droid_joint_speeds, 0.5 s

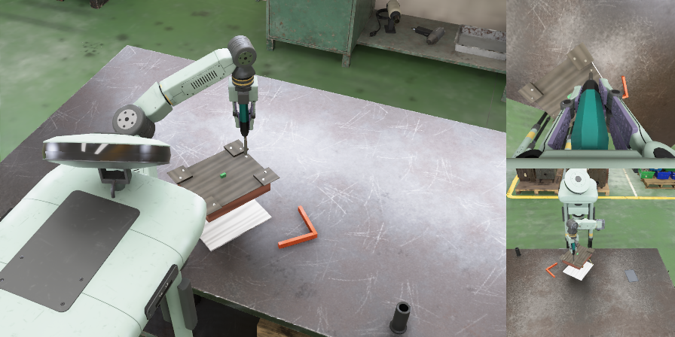R joints -42 113 68 83 68 113 -75, 725 -39 338, 0 0 -100, 41 -91 0, 27. Torso joints 616. Base. Camera -530 -610 1448, 67 29 -69, 39 -92 -1

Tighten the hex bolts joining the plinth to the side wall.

[0.02, 0.03, -0.01, -0.05, -0.02, 0.03, 0.02, 1.00, 0.000, 0.000, 0.000, 0.000]
